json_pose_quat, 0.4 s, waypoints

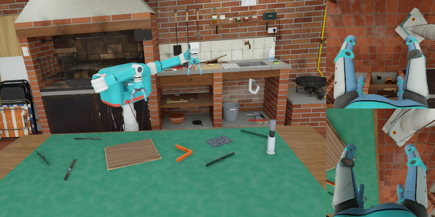R 371 -141 1018, 0 0 -100, 8 100 0, 126, tips 0 -73 123, 72 0 123, 0 72 123, -72 0 123. L 455 395 1113, 0 -1 -100, -8 -100 1, 126, tips 0 73 123, 73 0 123, 0 -73 123, -73 0 123. Base. Camera 1781 -1217 1543, -69 64 -33, 69 72 -7
{"right": {"position": [0.371, -0.141, 1.018], "rotation": [0.002, -0.040, -0.999, 0.000], "gripper": 0.126, "thumb": [0.000, -0.073, 0.123], "index": [0.072, 0.000, 0.123], "middle": [0.000, 0.072, 0.123], "ring": [-0.072, 0.000, 0.123]}, "left": {"position": [0.455, 0.395, 1.113], "rotation": [0.004, 0.999, -0.040, -0.002], "gripper": 0.126, "thumb": [0.000, 0.073, 0.123], "index": [0.073, 0.000, 0.123], "middle": [0.000, -0.073, 0.123], "ring": [-0.073, 0.000, 0.123]}, "base": [0.000, 0.000, 0.000]}

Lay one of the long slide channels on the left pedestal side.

{"right": {"position": [0.369, -0.154, 1.019], "rotation": [0.002, -0.045, -0.999, 0.000]}, "left": {"position": [0.463, 0.381, 1.114], "rotation": [0.000, 0.999, -0.049, -0.001]}, "base": [0.113, 0.000, -0.079]}
